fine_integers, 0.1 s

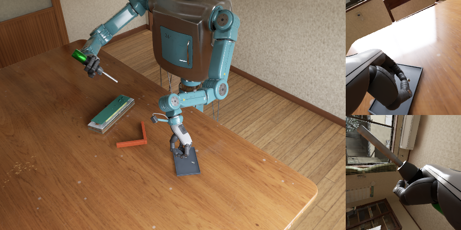R 679 -39 309, 87 45 -20, -17 66 74, 0, tips 35 64 103, 20 38 68, 5 37 67. L 605 362 41, 33 -3 -94, 2 -100 4, 0, tips 18 -38 106, 19 -51 108, 7 -45 63. Base. Camera 1345 928 1044, -60 -48 -64, -62 79 -1
67883,-3917,30949,3536,18420,9409,0,3509,6396,10271,1986,3792,6761,540,3749,6697,60521,36218,4120,30616,433,5137,0,1814,-3845,10592,1919,-5115,10771,658,-4485,6269,0,0,0

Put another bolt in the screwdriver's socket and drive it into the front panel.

67877,-3920,30937,3540,18504,9355,0,3447,6520,10192,2108,4715,5682,559,4452,5804,59407,32074,5701,29738,-1590,6127,10,1847,-4197,10418,1949,-4802,10570,657,-4490,6265,2,1,0
